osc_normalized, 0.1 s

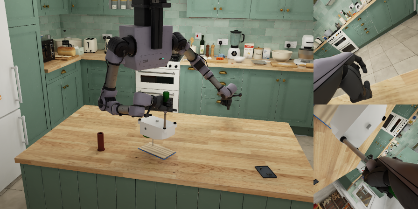R 346 -44 326, 70 70 -15, -70 63 -33, 0, tips 33 78 94, 26 110 122, 5 36 69, -10 31 65, -25 27 67. L 86 750 74, 0 0 -100, 80 -60 1, 11, tips 16 -28 108, 22 -64 110, 5 -44 74, -11 -40 66, -27 -38 59. Base. Camera 1509 -1100 901, -74 58 -33, 62 79 1

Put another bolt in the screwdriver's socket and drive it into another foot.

[-0.010, -0.009, 0.031, 0.000, 0.000, 0.000, 1.00, 0.000, 0.000, 0.000, 0.000, 0.000, 0.000, 0.000, 0.000, 0.000, 0.000, 0.000, 0.000, 0.000, 0.000, 0.000, 0.000, 0.000, 0.000, 0.000, 0.000, 0.000, 0.77, 0.000, 0.000, 0.000, 0.000, 0.000, 0.000, 0.000, 0.000, 0.000, 0.000, 0.000, 0.000, 0.000, 0.000, 0.000, 0.000, 0.000, 0.000]
